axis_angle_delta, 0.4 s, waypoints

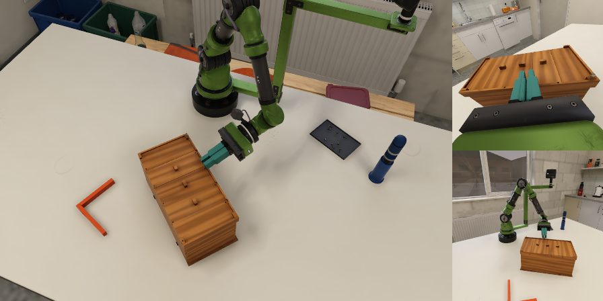R 369 128 176, 78 -57 -26, -59 -81 0, 6. Camera 871 370 1014, -54 -20 -82, -36 93 1

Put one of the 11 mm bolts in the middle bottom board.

position: -0.1 0.1 -0.2; gripper: 0.0
